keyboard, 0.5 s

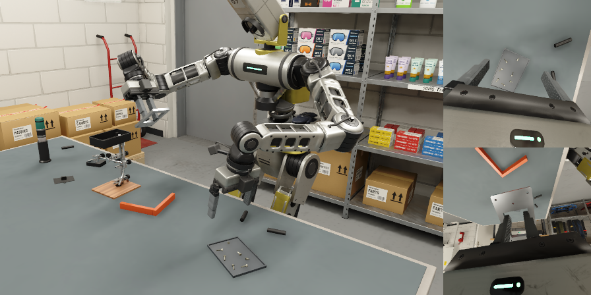R -223 312 1189, 40 78 -48, 66 11 74, 27. L 32 470 887, -15 97 19, 79 0 62, 110. Base. Camera 595, 1 33 94, 100 -2 0

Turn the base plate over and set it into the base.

R> a34 f16 w4 i24 e31 l3 z13 L> d14 f52 s36 k10 e10 l7
